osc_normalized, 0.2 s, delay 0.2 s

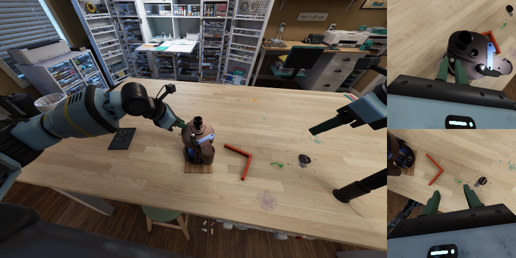R 520 -295 272, 30 21 -93, 57 -82 0, 56. L 574 121 168, 43 -50 -76, -78 -63 -3, 17. Base. Head 10 45. Camera 206 14 518, 70 12 -70, 17 -99 0

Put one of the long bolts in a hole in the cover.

[0.000, 0.000, 0.000, 0.000, 0.000, 0.000, -0.02, -0.021, 0.015, 0.034, 0.000, 0.000, 0.000, 0.70, 0.000, 0.000, 0.000, 0.000, 0.000]
